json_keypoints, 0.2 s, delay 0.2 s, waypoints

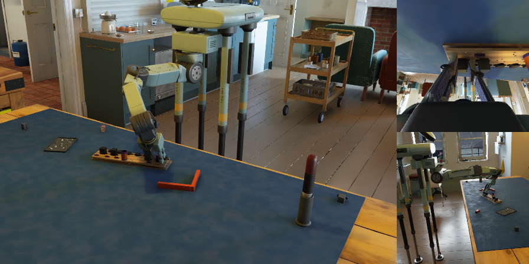R 701 175 45, -58 -19 -79, 31 -95 0, 22. Base. Camera 1796 1035 707, -79 -49 -37, -53 85 2
{"arm": {"points": [769.8, 198.0, 140.3, 694.1, 195.3, 44.9, 707.1, 155.1, 45.1]}, "base": [0.0, 0.0, 0.000]}

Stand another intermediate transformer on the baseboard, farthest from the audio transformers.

{"arm": {"points": [769.5, 197.7, 156.6, 693.5, 196.9, 61.0, 707.6, 153.5, 61.0]}}
